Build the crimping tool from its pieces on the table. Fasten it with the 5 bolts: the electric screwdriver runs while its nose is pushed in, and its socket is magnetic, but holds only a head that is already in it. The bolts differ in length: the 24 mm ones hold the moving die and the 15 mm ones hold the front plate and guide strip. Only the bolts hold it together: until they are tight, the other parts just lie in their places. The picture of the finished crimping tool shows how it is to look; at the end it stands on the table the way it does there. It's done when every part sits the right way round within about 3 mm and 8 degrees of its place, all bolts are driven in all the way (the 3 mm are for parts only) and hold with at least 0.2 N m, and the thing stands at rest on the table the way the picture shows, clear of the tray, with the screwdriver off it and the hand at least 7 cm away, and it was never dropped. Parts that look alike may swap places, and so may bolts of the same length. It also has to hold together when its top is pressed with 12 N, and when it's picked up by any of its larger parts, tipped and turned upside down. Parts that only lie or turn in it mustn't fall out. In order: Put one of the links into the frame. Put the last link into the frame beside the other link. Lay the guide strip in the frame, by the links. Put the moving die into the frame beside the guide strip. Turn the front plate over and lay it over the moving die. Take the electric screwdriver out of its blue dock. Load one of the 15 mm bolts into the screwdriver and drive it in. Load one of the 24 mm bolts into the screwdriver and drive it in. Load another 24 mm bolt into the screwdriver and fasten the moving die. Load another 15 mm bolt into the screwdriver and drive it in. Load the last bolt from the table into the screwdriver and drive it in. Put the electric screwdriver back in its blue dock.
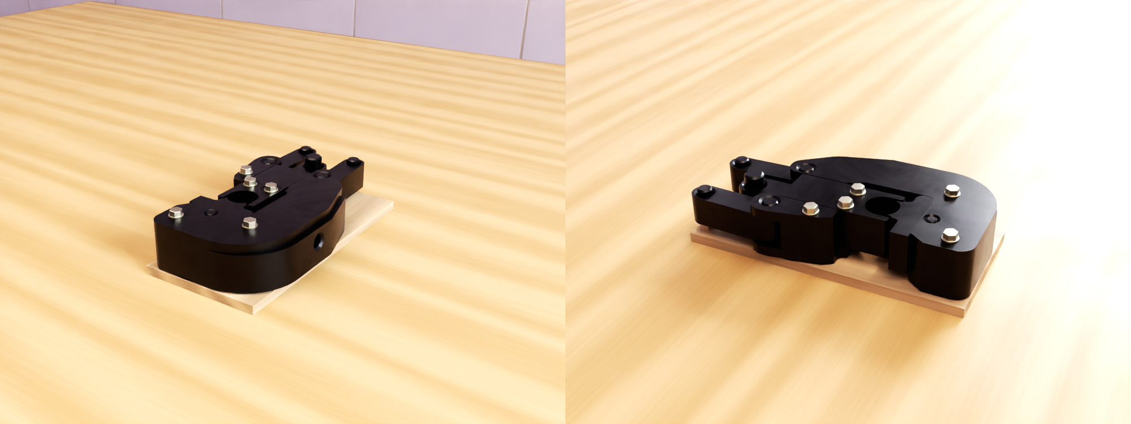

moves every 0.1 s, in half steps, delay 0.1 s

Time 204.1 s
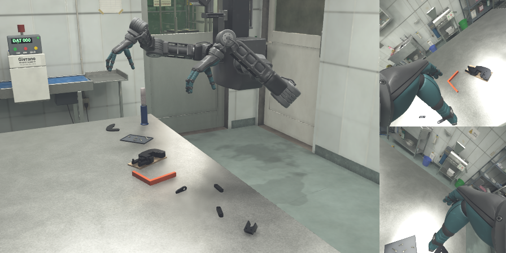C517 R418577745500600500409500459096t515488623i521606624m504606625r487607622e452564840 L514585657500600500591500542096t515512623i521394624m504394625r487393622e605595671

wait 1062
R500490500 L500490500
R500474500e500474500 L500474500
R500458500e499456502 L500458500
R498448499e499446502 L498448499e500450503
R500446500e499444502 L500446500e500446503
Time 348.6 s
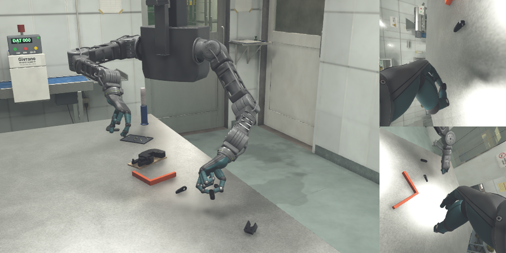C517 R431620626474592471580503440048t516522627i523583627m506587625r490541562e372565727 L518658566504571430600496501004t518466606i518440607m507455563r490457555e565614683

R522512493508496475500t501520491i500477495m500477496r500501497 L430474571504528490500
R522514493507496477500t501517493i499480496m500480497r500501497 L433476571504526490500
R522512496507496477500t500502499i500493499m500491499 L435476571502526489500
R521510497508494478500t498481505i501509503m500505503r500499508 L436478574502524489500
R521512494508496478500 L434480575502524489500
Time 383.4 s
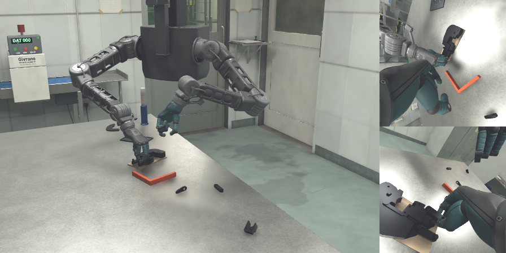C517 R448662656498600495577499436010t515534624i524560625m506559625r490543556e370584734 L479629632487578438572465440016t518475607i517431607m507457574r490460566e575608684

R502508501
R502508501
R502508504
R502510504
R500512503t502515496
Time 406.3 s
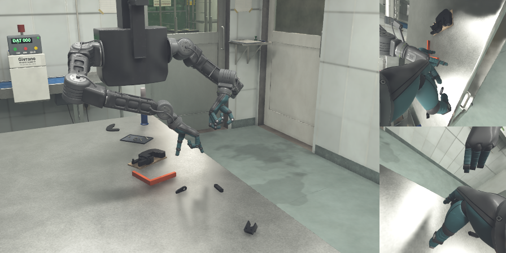C517 R502653651502600495598499521067t515491624i517602625m506543579r490541566e391579635 L539629660540578452591465520016t518475607i517431607m507457574r490460566e557608768

Rm500501496
hold
hold
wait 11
R503500497498500499500t500508501i499493500
R513496485493498496500t500512501i499489500
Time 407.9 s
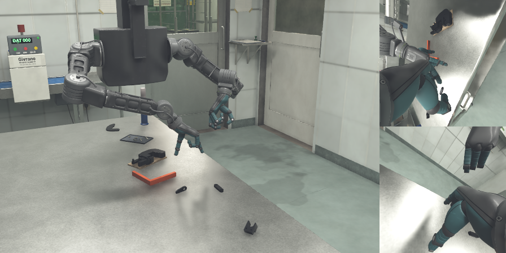C517 R502653651502600495598499521069t515488623i516601625m506544574r490541566e391579635 L539629660540578452591465520016t518475607i517431607m507457574r490460566e557608768

R528492471487494491500t500514501
R548488457479492484500t500511496i500490490
R560484449473490482500t500511490i501488483
R563484443470490482500t501513483i501490484
R558488439470490482500t501510486i502491491e533496508
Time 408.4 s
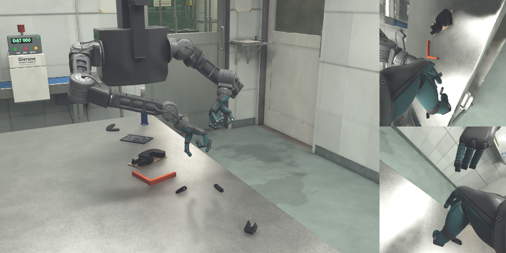C517 R513650640515597479595492529038t515509618i515580613m506544574r490541566e396579636 L539629660540578452591465520016t518475607i517431607m507457574r490460566e557608768

R551496438469490484500t501512492i501490498
R545504436468492485500t501510497i501495499
R535518430464494490500t500505499i500495500
R523530422463496494500
R513540418464498498500
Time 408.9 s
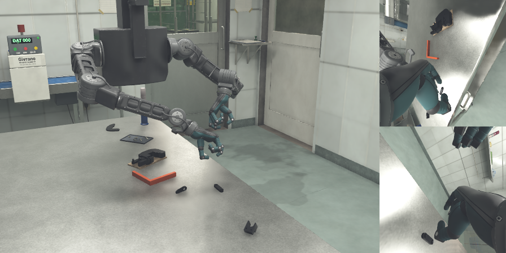C517 R526651618528581449591493540018t516523606i517569608m506544574r490541566e407582640 L540629660541578452591465520016t518475607i517431607m507457574r490460566e557608768

R506544426469500499500t501500500i500499500
R503534444476500500500
R502522464486500501500t501503500
R502510483492500501500t500501499i501497499
R500502494t500503499i501495498m500500498r500500498
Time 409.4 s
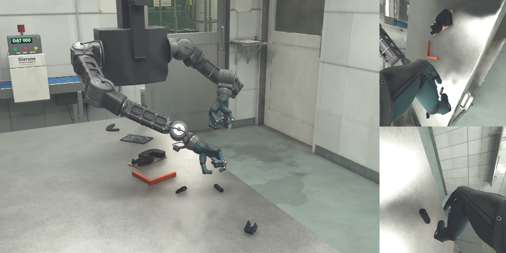C517 R527658605529571436591501541017t517524606i517568608m506544574r490541566e412586644 L540629660540578452591465520016t518475607i517431607m507457574r490460566e557608768

Rt500504499i501494498m500500497r500500497
Rt500501501i499502501m500500501r500500501
Rm500500502
hold
hold
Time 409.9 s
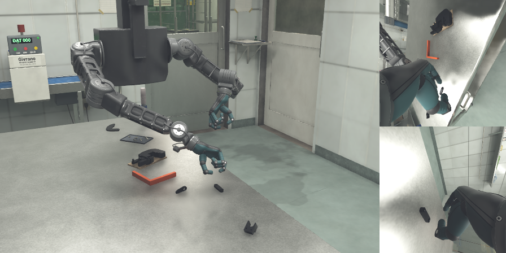C517 R527658604528570435591501541014t517526607i517567608m506544574r490541566e412586644 L540629660540578452591465520016t518475607i517431607m507457574r490460566e557608768

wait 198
R500504500
R501520498
R504540498503500500500
R504554498
R505560497
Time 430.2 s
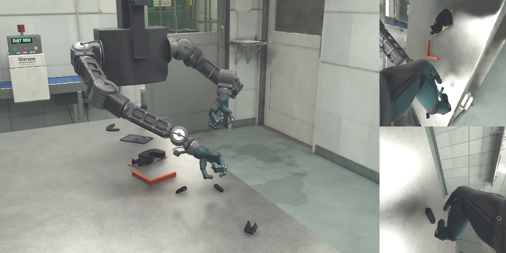C517 R528664604528571436591500541015t517526607i517568608m506544574r490541566e415588646 L539629660540578452591465520016t518475607i517431607m507457574r490460566e557608768

R504552498
R504530498
R501512496
hold
hold
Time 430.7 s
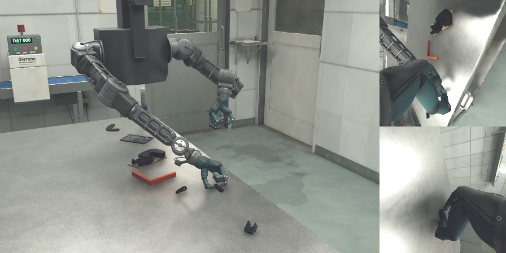C517 R529673603529571436591500541014t517526606i517568608m506544574r490541566e424588652 L540629660540578452591465520016t518475607i517431607m507457574r490460566e557608768

R497504500
hold
hold
Rt501499500
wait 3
Rt501499501
hold
R497502500t501502501i501497500
Rt500503500i500497499r500500499
Rt501507498i501493497m500500497r500500497
Rt501510496i501491496
Rt501508497m500500497r500500497
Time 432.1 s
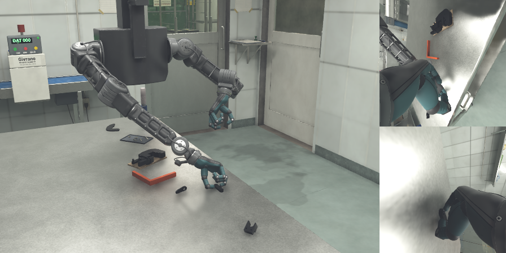C517 R529673603529571436591500541010t517529606i518564607m506544573r490541565e424588652 L539629660540578452591465520016t518475607i517431607m507457574r490460566e557608768

Rt501506499i501495499m500500497r500500497
Ri501495499m500500497
Rt501506498i501494498m500500497r500500497
Rt501507498i501493498m500500497
Ri501492497m500500497r500501497
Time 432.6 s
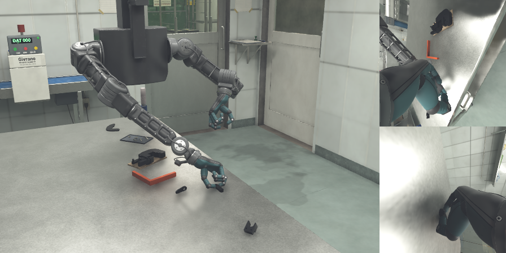C517 R529673603529571436591500541003t518534605i518561606m506544567r490541560e424588652 L539629660540578452591465520016t518475607i517431607m507457574r490460566e557608768

Rm500500497r500501497
Rt501508497m500500497
Rm500501498r500501498
R498500499
Rr500501499
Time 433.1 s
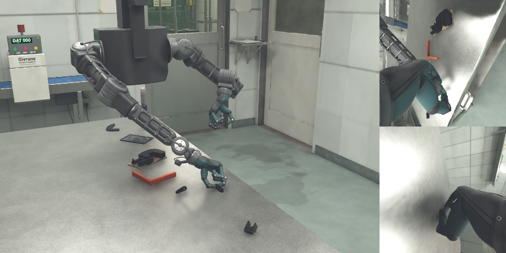C517 R529673603529571436591500541004t518534605i518561607m506544563r490542556e424588652 L539629660540578452591465520016t518475607i517431607m507457574r490460566e557608768

Ri502491496
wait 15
Rt500508497
hold
hold
hold
hold
hold
hold
hold
hold
hold
Ri501491495
hold
hold
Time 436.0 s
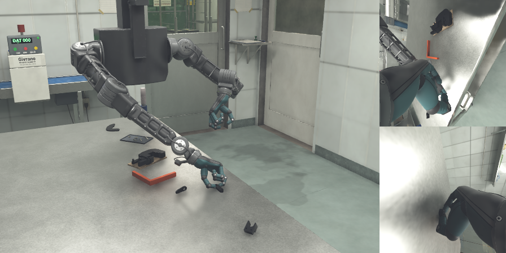C517 R529673603529571436591500541004t518534606i518560607m506545563r490543556e424588652 L540629660540578452591465520016t518475607i517431607m507457574r490460566e557608768

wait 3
Lt500502504i499496506m499500504
Lt500511513i500485515m499498520
Lt501524517i502472517m498477542
Lt498531511i505471509m500445544
Lt498524504i506481501m501447528
Li505492499m502465509
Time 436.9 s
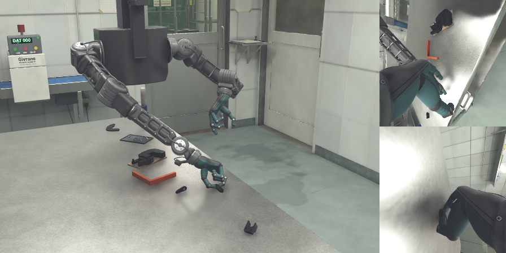C517 R529673603529571436591500541004t517534606i518560607m506545563r490543556e424588652 L540629660540578452591465520078t517503624i520399625m505421623r490460566e557608768

Lt499505499m501483500
Lt499502499i501499500
hold
hold
Rt501507497
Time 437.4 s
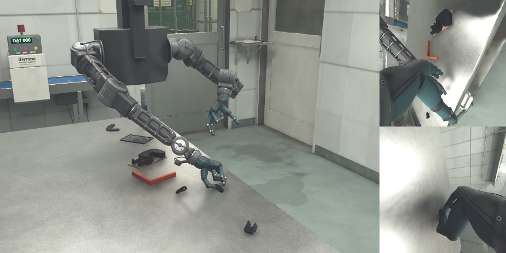C517 R529673603529571436591500541004t517534606i518560607m506545563r490543556e424588652 L540629660540578452591465520096t515512623i523394624m506394625r490460566e557608768

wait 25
Ri502491494 Lt500495502i500502501m500502500
R500492500 L494488489503500503500i500505501m500505500
R500478500 L485472474506498505500t500493502i500501500m500501500
R499462502i502491495e460508479 L475456452508496509500t500485502i500503501m500504501r500500498
R493450502500500497500 L467444437512494513500t500477502i500508502m500508501r500500497
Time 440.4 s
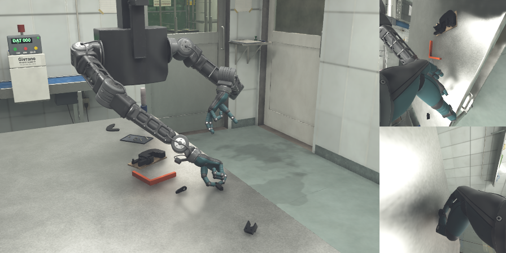C517 R528669604528571436591500541004t518533606i519560607m506545563r490543556e419589649 L537624655538581455593468520091t515503625i523397625m506397626r490460566e557608758

R488444508499500492500 L461436429515494516500t501475501i500511503m500511501r500500497
R483440517498500485500 L462434425515492516500t501475498i499513503m500513500r500500497
R478442528496502478500 L459448422515490513500t501486497i499508501r500500497
R471444539494504473500 L455468418518490507500t502475491i499523496m500522496r500500497
R467448543494504471500 L453498414517488502500t501485494i500518496m500517497r500499497
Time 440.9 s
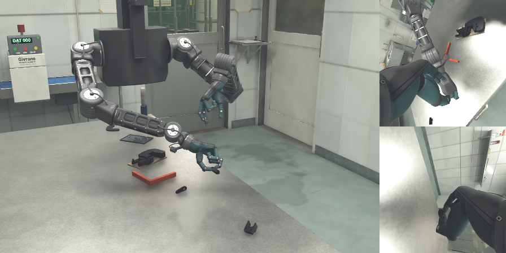C517 R525654609537566434591489540004t518533606i519560607m506545563r490543556e403597645 L526610637530590469594476522044t516472624i523414629m506413626r490460561e552604732

R467448543494504471500 L454524412517486496500t501485493i500515495m500515496r500499497
R470452540494504473500 L457546415515488492500t500490497i500512497m500512498r500499497
R473456534495504475500 L461556420515488489500t500496500i500508499m500508499
R478466526496502480500 L469548438511490491500t498522507i501496502m500497503r500500501
R484476518496502486500 L479532457507494492500i501493502m500494503r500501506
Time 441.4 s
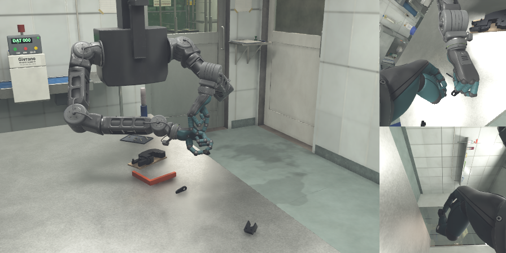C517 R516640619549551429587468537004t518533606i519560607m506545563r490543556e383618658 L514620614538592490589466529006t517457620i523436624m506435623r490459557e535595705

R494486510 L491518476502496494500
R500496506500500497500 Lm500499501r500501506e498492496
L501502498r500500504
L501500498499500502500
hold
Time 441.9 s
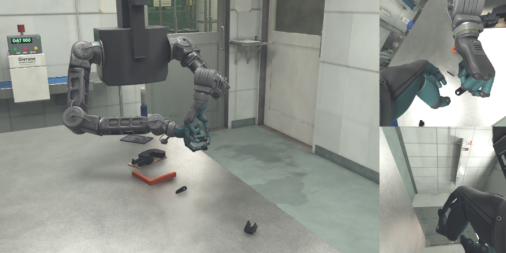C517 R515638620550549429586466537004t518533606i519560607m506545563r490543556e382619661 L513622611541591491588463530031t515476624i523431625m506430625r490460565e533593702

hold
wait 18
Ri501492496
hold
hold
hold
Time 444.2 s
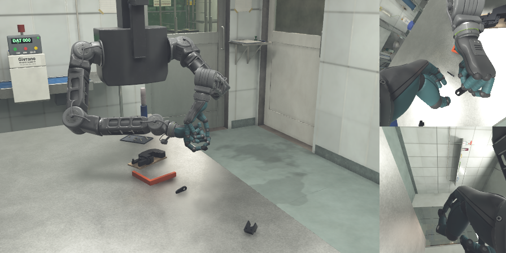C517 R515638621550549429586466537004t518533606i519560607m506545563r490543556e382620661 L513622611540591491588464530031t515476624i523431625m506430625r490460566e533593702

Rt500508496
hold
hold
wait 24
L500504503
L501516511500500497500
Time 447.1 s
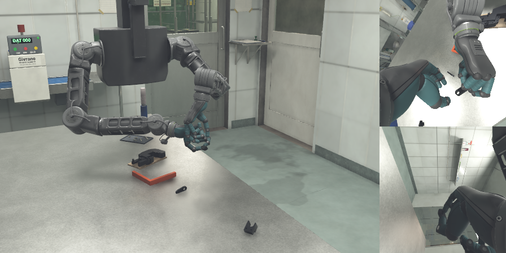C517 R515638621550549429586466537004t518533606i519560607m506545563r490543556e382620661 L513622611540591491588464530031t515476624i523431625m506430625r490460566e533593702

L504530520500500494500
L507544525499498492500
L509548524499498492500
L511538512
L509524502
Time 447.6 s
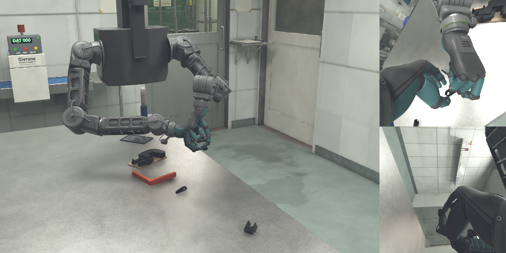C517 R515638621550549429586466537004t518533606i519560607m506545563r490543556e382620661 L515631616545589491586459531031t515476624i523431625m506430625r490460566e535599707

L504512498
hold
L500500500
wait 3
Lt500495500i500504500m500505500
hold
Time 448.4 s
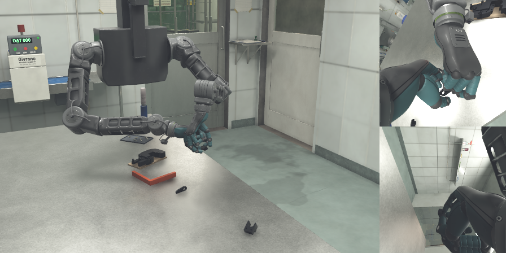C517 R515638621550549429586466537004t518533606i519560607m506545563r490543556e382620661 L516634616546589491586459531031t515476624i523431625m506430625r490460566e536600709

Lm500505500
Lt500496500i500504500m500505500
Li500504500m500505500
Lt500497500i500504500m500505500
Lt500497500i500504500m500505500
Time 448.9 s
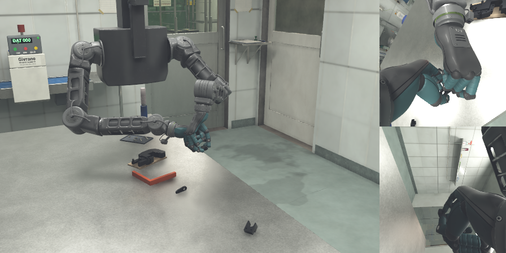C517 R515638621550549429586466537004t518533606i519560607m506545563r490543556e382620661 L516634616546589491586459531017t515470624i523437625m506438626r490460566e536600709

Lt500496500i500504500m500506499
Lt500501500i500502500m500500499
Lt500495498m500503498
Lt501488496i499504498m500506497r500500497
Lt501484495i499506498m500508497
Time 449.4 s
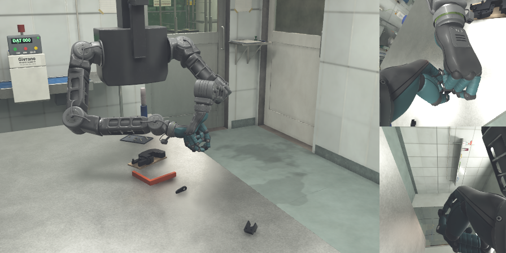C517 R515638621550549429586466537003t518533606i519560607m506545563r490543556e382620661 L516634616546589491586459531013t515469624i524440626m506441625r490460566e536600708

Li499506498r500500497
Li499506498m499508497r500500497
Li499507498
Lr500500497
Lr500499497
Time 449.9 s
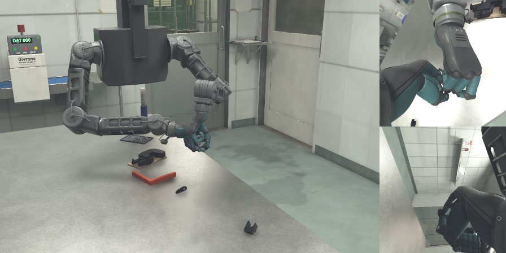C517 R515638621550549429586466537004t518533606i519560607m506545563r490543556e382620661 L516634616546589491586459531011t516467624i523440625m506442625r490459561e536600709

hold
Lr500499497
Lr500499498
hold
Rt501508496 Lr500499499
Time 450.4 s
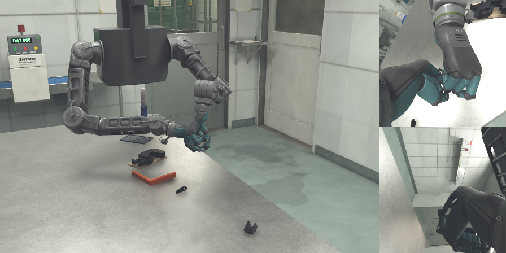C517 R515638621550549429586466537004t518533606i519560607m506545563r490543556e382620661 L516634616546589491586459531011t516467624i523440625m506442625r490458556e536600709

hold
Rt500505497i500495497
Rt500501499i500499499
Rt500498500i500501500
Rt500496501i500504500
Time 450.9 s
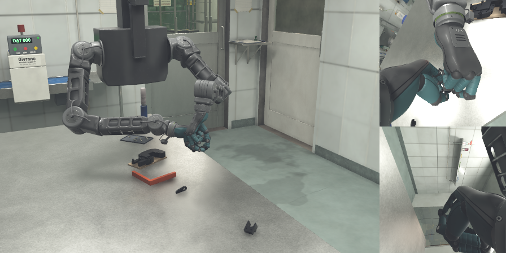C517 R515638621550549429586466537004t518533606i518560607m506545563r490543556e382620661 L516634616546589491586459531011t515467624i523440625m506442626r490457556e536600708

Rt500494501i500506500m500500501r500500501
Rt499494501i499506500m500499505r500499505
Rt499497500i499504501m500500506r500497506
Rm500500506r500498507
Rt500499499i500502500m500500506r500499505
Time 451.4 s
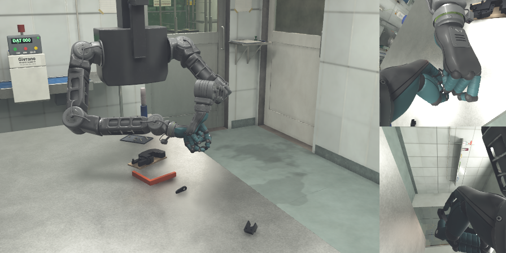C517 R515638621550549429586466537014t517526607i518567607m506544568r490541561e382620661 L516634616546589491586459531011t515467624i523440625m506442626r490457556e536600709

Ri500502500m500499505r500500504
R497498503
R491490513
R480480525
R473474537
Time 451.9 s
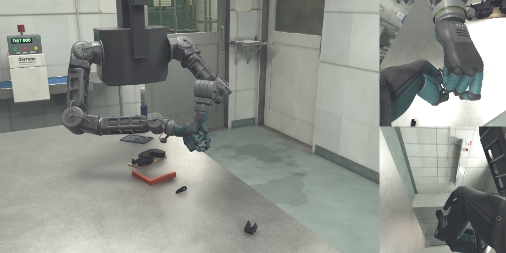C517 R514636622550549429586466537016t517525606i517569607m506543574r490540566e381620661 L516634616546589491586459531011t515467624i523440625m506442626r490457556e536600709

R469472542
R475476534
R485482524
R494490510
Lt501487496
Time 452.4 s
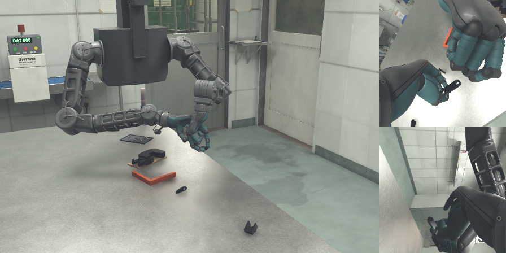C517 R508630631550549429586466537016t517525606i517569607m506543574r490540566e373621663 L516634616546589491586459531011t515467624i523440625m506442626r490457556e536600709

R500500500
hold
hold
Lm500507497
Li499507497
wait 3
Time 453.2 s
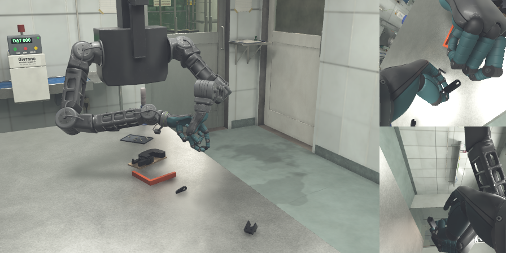C517 R508630631550549429586466537016t517525606i517569607m506543574r490540566e373621663 L516634616546589491586459531011t516467624i524441625m507442625r490457556e536600709

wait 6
Li499506498
hold
hold
hold
hold
hold
Lt501486496
hold
hold
hold
hold
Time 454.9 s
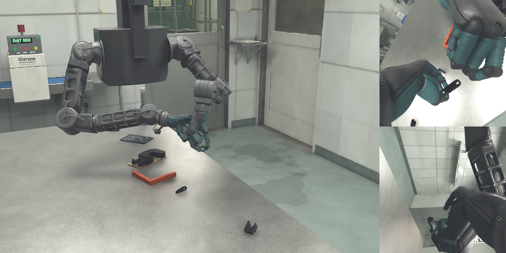C517 R508630631550549429586466537016t517525606i517569607m506543574r490540566e373621663 L516634616546589491586459531011t516467624i524440625m507442625r490457556e536600709

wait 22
Lt501486495
hold
hold
hold
hold
hold
hold
hold
hold
hold
hold
hold
hold
hold
hold
hold
hold
R498500499
R487506491506504502500
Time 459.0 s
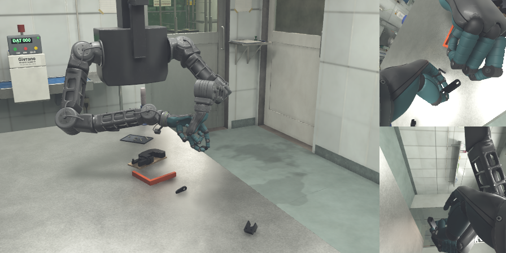C517 R508630631550549429586466537016t517525606i517569607m506543574r490540566e373621663 L516634616546589491586459531011t516467624i524440625m507442626r490457556e536600709

R470512479513508503500
R448520465520512504500
R432528454526514507500
R427528447530516508500
R430520447530520508500
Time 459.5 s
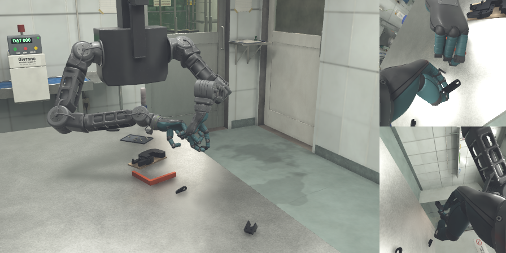C517 R495636623541563434591464522016t517525606i517569607m506543574r490540566e365619662 L516634616546589491586459531011t516467624i524440625m507442626r490457556e536600709

R431520451530520508500
R433522455529520507500
R436520458529522507500
R441518461529524507500
R445514465527524505500
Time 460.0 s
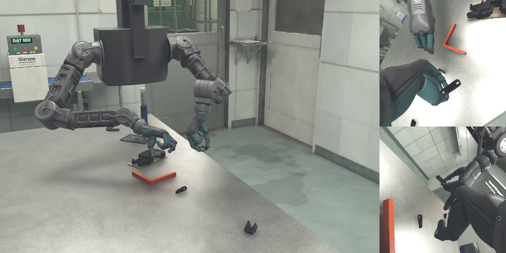C517 R474642610523583449594468491016t517525606i517569607m506543574r490540566e353612659 L516634616546589491586459531011t516467624i524440625m507442626r490457556e536600709

R447512467526524504500
R447510470526526504500
R450512472526526504500 Lm499508496
R454508476526526504500
R457504479526528504500
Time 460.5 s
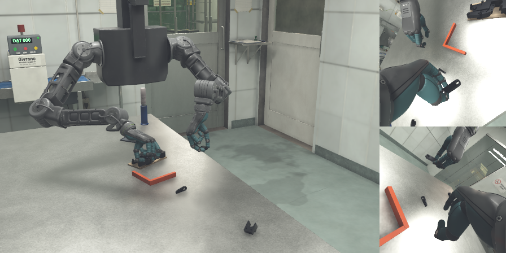C517 R461646604511593466590476464016t517525606i517569607m506543574r490540566e349610660 L516634616546589491586459531011t516467624i524440625m506442625r490457556e536600709

R458500482523528504500
R458498482523528504500 Lm500507497
R462498486524528503500
R468496488521528503500
R473496492520528501500
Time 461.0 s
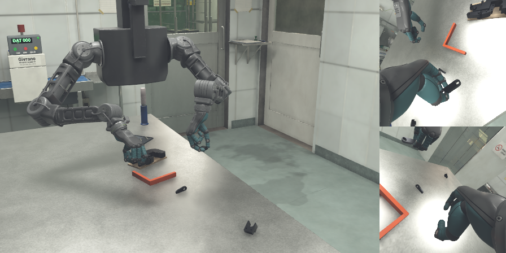C517 R449646600502599486577490438016t517525606i517569607m506543574r490540566e347609659 L516634616546589491586459531011t516467624i524440625m507442625r490457556e536600709

R477496493520528501500
R481496497516522503500
R487496497509514502500
R494498498504508501500
hold
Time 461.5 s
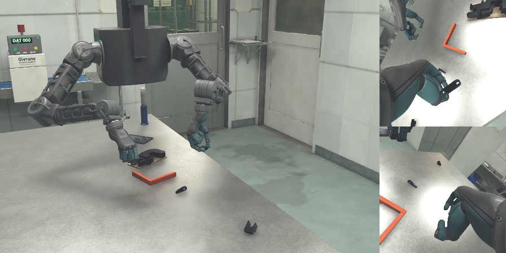C517 R444645599500600500563500423016t517525606i517569607m506543574r490540566e348609659 L516634616546589491586459531011t516467624i524440625m507442625r490457556e536600709

R500500500
hold
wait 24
R498500499 L496500502500502500500
R497500497 L481504510502508501500
R495502496 L463508524506514505500
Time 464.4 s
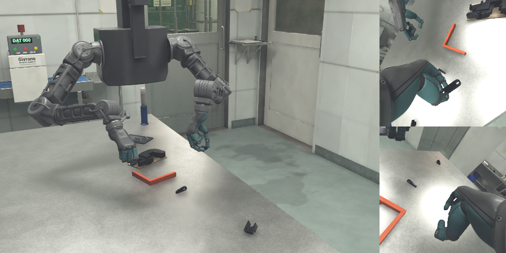C517 R444645599499600500563500422016t517525606i517569607m506543574r490540566e348609659 L515634616545589491586459530011t516467624i524440625m507442625r490457556e536600709

R493502496 L443514538508522509500
R490500496 L431516549509528511500
R488500495 L426518552511530512500
R487502494 L423518549512530513500
R482502493 L420518547511530515500
